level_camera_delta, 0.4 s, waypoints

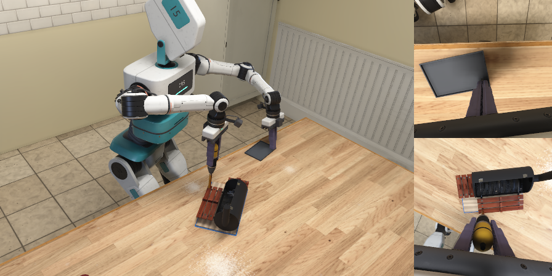R 75 903 1211, -1 100 0, -48 0 -88, 36. L 394 1076 1579, 13 99 -12, 67 0 74, 2. Base. Camera 1094, 3 55 83, 100 -6 0

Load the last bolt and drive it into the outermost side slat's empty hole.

R498501502499499499490 L500500500500500500498 B500500500
